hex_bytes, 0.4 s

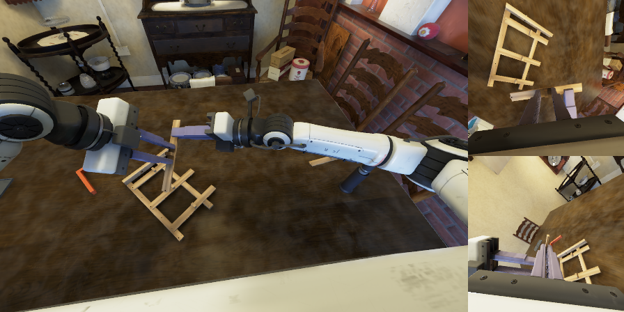R -148 336 332, -94 26 24, 34 85 40, 4. L -169 351 276, 35 85 40, 10 -46 88, 28. Base. Head -7 53. Camera 589, 0 80 61, 100 0 0

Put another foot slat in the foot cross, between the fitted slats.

800800800800800800CBB800800800800800800FFF800800800800800
